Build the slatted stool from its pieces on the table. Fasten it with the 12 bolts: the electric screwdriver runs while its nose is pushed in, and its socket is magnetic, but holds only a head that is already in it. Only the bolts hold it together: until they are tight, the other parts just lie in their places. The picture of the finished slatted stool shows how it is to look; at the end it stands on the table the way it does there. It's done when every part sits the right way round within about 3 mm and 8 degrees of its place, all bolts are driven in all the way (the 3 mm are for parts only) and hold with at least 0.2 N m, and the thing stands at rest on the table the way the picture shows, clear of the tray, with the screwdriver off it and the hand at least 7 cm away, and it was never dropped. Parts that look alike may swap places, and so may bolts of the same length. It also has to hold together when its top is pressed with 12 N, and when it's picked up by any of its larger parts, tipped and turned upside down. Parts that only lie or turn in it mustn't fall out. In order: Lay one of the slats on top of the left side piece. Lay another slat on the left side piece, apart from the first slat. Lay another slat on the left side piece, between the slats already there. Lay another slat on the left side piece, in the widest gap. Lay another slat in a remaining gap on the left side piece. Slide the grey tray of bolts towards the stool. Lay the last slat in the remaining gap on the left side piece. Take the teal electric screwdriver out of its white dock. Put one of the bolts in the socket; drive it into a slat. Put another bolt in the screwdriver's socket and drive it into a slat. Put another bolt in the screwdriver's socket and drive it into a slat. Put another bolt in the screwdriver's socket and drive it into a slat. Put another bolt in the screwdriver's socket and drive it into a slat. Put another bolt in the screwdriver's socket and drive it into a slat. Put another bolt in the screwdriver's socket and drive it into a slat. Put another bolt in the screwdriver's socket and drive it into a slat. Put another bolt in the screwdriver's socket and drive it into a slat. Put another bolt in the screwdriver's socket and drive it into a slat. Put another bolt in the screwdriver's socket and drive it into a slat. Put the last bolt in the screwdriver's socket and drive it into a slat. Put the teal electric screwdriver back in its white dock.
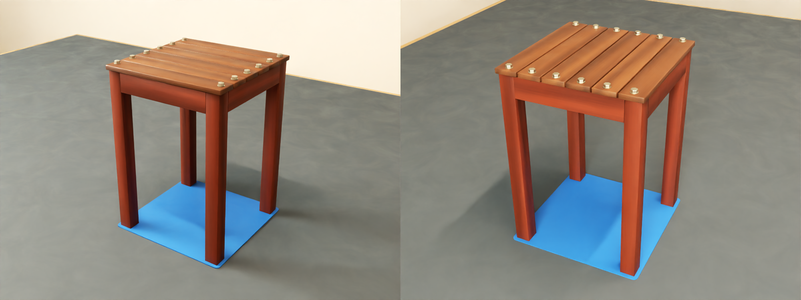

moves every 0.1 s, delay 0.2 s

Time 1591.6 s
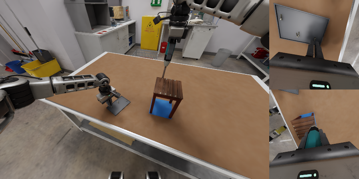C544 R542548360501600501527498596034e580508300 L458627344500600500436500423006e409547297 E500544

hold
hold
hold
hold
hold
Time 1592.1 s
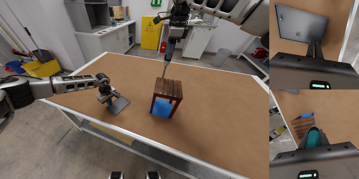C544 R542548360501600501527498596034e580508300 L458627344500600500436500423006e409547297 E500544

hold
hold
L500502500
L501507500500499500500
L501512499500497500500
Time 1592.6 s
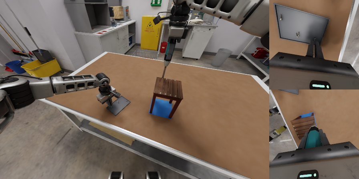C544 R542548360501600501527498596034e580508300 L458627344500600500436500423006e409547297 E500544

L500511499
L500506500
hold
hold
hold
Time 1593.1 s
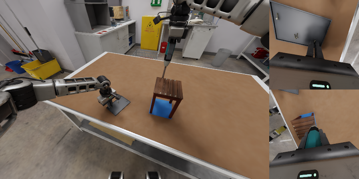C544 R542548360501600502527498596034e580508300 L458631343500600500438500422005e410549297 E500544

L500501500
hold
hold
hold
hold
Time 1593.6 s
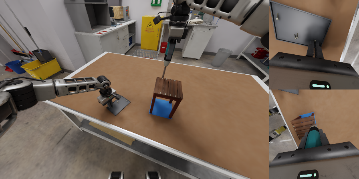C544 R542548360501600502527498596034e580508300 L458631343500600500438500422005e410549297 E500544

hold
hold
hold
hold
hold
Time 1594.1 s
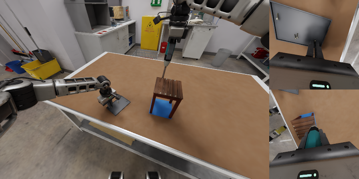C544 R542548360501600501527498596034e580508300 L458631343500600500438500422005e410549297 E500544

hold
hold
hold
hold
hold
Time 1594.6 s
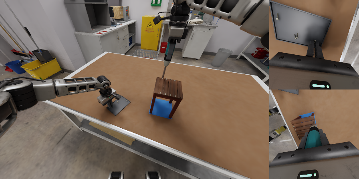C544 R542548360501600501527498596034e580508300 L458631343500600500438500422005e410549296 E500544

hold
hold
hold
hold
hold
